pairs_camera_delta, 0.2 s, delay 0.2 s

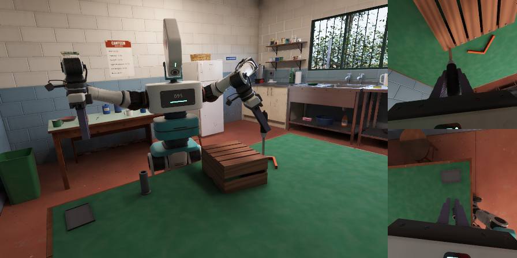R -419 26 851, 6 96 26, -32 -23 92, 14. L 333 -7 1013, 55 80 25, -6 -27 96, 31. Base. Camera 555, -5 -96 -26

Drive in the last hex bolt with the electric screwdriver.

R: position x=+1 y=+0 z=+0 | L: position x=+0 y=+5 z=+1 rotation rx=+0.0 ry=+0.0 rz=+0.2 grip=-31
